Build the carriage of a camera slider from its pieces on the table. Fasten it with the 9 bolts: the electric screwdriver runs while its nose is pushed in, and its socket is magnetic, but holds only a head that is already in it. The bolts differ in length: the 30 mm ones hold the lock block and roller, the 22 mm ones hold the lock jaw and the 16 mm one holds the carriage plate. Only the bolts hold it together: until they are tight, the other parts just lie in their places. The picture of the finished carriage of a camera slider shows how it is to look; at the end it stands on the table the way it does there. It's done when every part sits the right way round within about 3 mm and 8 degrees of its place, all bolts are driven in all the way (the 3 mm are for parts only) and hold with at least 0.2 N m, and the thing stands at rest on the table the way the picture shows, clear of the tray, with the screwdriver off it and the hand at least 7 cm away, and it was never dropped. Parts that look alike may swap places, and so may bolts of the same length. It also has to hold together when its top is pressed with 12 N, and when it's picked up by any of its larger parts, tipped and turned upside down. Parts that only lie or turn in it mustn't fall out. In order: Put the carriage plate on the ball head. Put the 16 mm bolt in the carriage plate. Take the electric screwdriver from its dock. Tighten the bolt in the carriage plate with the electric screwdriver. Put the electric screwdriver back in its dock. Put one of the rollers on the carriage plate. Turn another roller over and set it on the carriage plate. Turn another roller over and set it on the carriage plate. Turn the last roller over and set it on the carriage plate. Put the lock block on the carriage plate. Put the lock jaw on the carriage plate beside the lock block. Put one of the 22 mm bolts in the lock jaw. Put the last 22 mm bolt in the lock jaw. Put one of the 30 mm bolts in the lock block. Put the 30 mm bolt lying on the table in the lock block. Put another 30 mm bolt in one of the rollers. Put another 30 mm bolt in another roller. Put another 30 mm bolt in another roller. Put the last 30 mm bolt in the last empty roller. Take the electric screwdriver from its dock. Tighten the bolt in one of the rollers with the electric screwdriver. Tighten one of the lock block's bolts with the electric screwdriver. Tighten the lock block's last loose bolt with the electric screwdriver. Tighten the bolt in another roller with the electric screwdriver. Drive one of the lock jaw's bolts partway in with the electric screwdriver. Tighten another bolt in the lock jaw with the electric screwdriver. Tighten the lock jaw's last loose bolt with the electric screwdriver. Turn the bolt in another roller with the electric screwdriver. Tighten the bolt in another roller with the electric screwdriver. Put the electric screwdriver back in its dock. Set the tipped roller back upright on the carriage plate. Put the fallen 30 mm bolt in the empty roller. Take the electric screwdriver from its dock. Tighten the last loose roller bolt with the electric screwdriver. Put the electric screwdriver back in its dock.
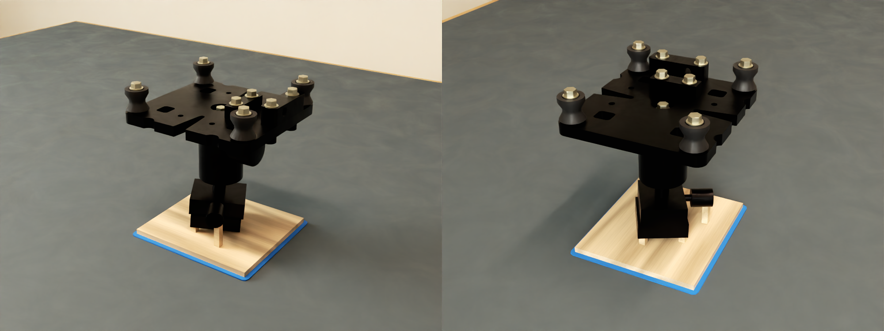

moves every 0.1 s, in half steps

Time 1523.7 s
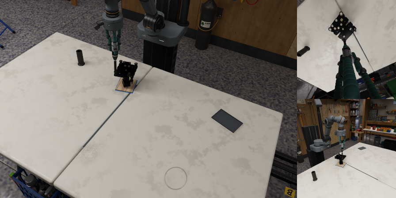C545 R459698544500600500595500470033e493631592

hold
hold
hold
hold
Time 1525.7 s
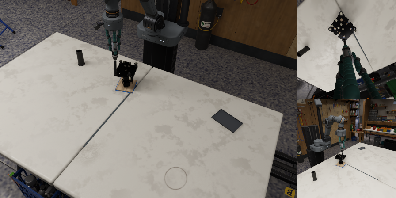C545 R459698544500600500595500470033e493631592

hold
hold
hold
hold
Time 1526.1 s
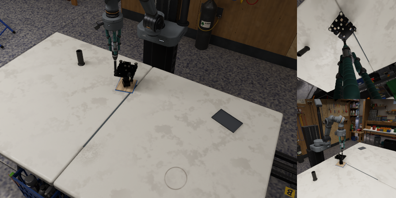C545 R459698544500600500595500470033e493631592

hold
hold
hold
hold
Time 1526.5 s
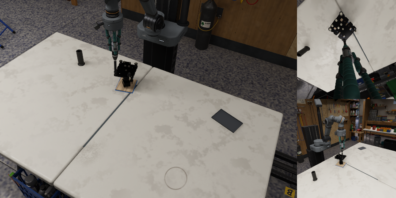C545 R459698544500600500595500470033e493631592

hold
hold
hold
hold
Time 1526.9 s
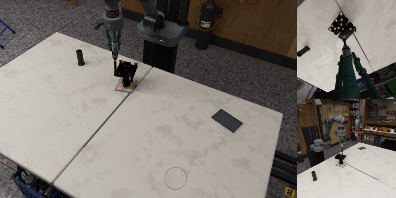C545 R459698544500600500595500470033e493631592

hold
hold
hold
hold
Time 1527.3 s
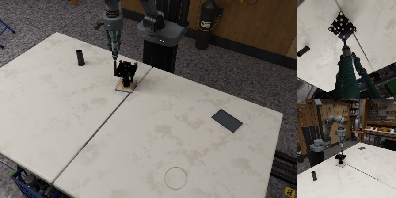C545 R459698544500600500595500470033e493631592

hold
hold
hold
hold
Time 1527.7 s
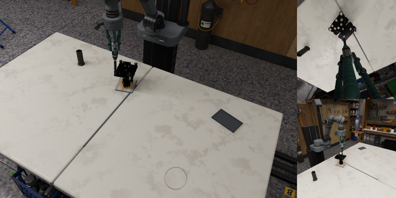C545 R459698544500600500595500470033e493631592

hold
hold
hold
hold
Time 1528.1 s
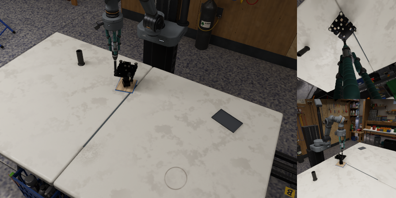C545 R459698544500600500595500470033e493631592

hold
hold
hold
R501496498
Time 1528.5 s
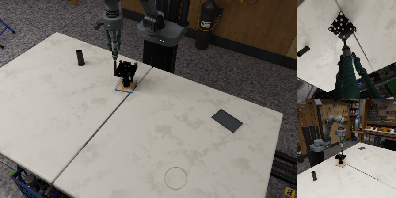C545 R459698544500600500595500470033e493631592

R501486498
R500476500
R498464503
R486464515
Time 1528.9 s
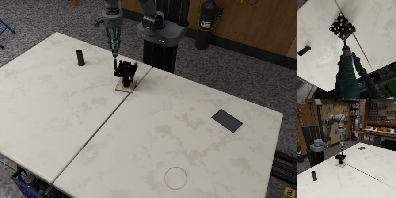C545 R459694544500600500595500470033e491631591

R469472527
R450484546
R437494559
R430498562
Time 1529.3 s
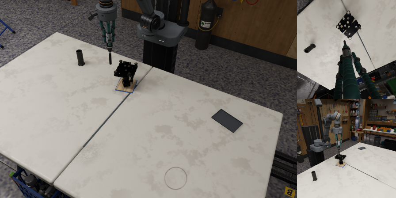C545 R450690553501600500595499470033e486630596

R428498561
R427500563
R427500563
R428504566501500498500
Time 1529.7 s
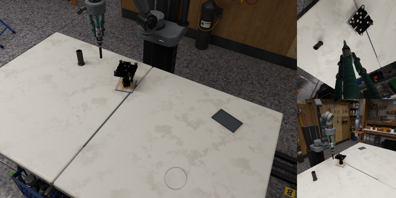C545 R434690567501600500595499470033e478630602

R428508566
R428510566
R431510565
R431512565
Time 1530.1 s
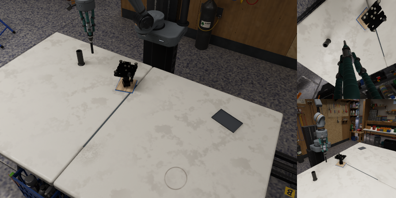C545 R419692581502600501595498470033e467631608

R431514565
R431514565
R432514563
R430516562
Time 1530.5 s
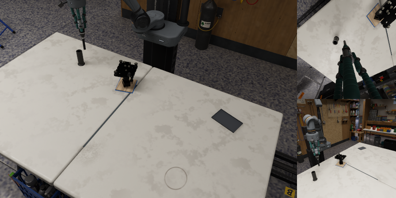C545 R404696595502600501595498470033e456633614

R433520557500500500500
R450526542
R470530526
R491530511
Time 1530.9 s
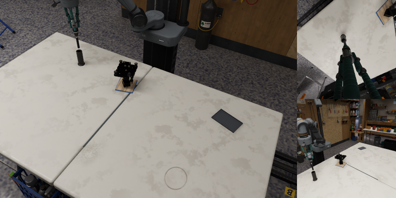C545 R392702605503600501595497470033e447637618

R499526502
R503514499
R502504501
hold
